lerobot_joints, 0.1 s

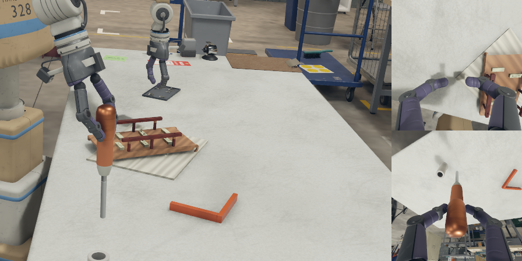R joints 118 49 -119 49 -70 17 5, 543 -555 313, 42 -2 -91, 5 100 0, 29, tips 0 -24 145, 0 22 146. L joints 100 40 -114 107 -71 1 -71, 371 291 131, 0 1 -100, 68 -73 0, 30, tips 0 23 130, 0 -23 131. Torso joints 522. Base. Camera 941 -1558 739, -21 91 -36, 96 26 9
{"right_j1.pos": 118.4, "right_j2.pos": 49.4, "right_j3.pos": -118.7, "right_j4.pos": 48.9, "right_j5.pos": -69.8, "right_j6.pos": 17.2, "right_j7.pos": 4.9, "right_grip.pos": 23, "right_thumb_x.pos": 0.0, "right_thumb_y.pos": -23.5, "right_thumb_z.pos": 145.1, "right_index_x.pos": 0.0, "right_index_y.pos": 21.9, "right_index_z.pos": 145.6, "left_j1.pos": 100.4, "left_j2.pos": 40.1, "left_j3.pos": -114.4, "left_j4.pos": 107.4, "left_j5.pos": -70.6, "left_j6.pos": 1.2, "left_j7.pos": -70.9, "left_grip.pos": 24, "left_thumb_x.pos": 0.0, "left_thumb_y.pos": 23.4, "left_thumb_z.pos": 129.8, "left_index_x.pos": 0.0, "left_index_y.pos": -22.9, "left_index_z.pos": 130.7, "t1.pos": 522.4, "forward.pos": 0.0, "left.pos": 0.0, "turn_left.pos": 0.0}

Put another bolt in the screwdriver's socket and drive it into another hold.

{"right_j1.pos": 118.5, "right_j2.pos": 49.3, "right_j3.pos": -118.8, "right_j4.pos": 48.8, "right_j5.pos": -69.9, "right_j6.pos": 17.3, "right_j7.pos": 4.8, "right_grip.pos": 11, "right_thumb_x.pos": 0.0, "right_thumb_y.pos": 0.0, "right_thumb_z.pos": 135.3, "right_index_x.pos": 0.0, "right_index_y.pos": -11.2, "right_index_z.pos": 130.4, "left_j1.pos": 100.3, "left_j2.pos": 40.1, "left_j3.pos": -114.3, "left_j4.pos": 107.3, "left_j5.pos": -70.6, "left_j6.pos": 1.3, "left_j7.pos": -70.9, "left_grip.pos": 24, "left_thumb_x.pos": 0.0, "left_thumb_y.pos": 22.9, "left_thumb_z.pos": 129.8, "left_index_x.pos": 0.0, "left_index_y.pos": -22.9, "left_index_z.pos": 130.6, "t1.pos": 522.4, "forward.pos": -18.2, "left.pos": 50.5, "turn_left.pos": 0.0}
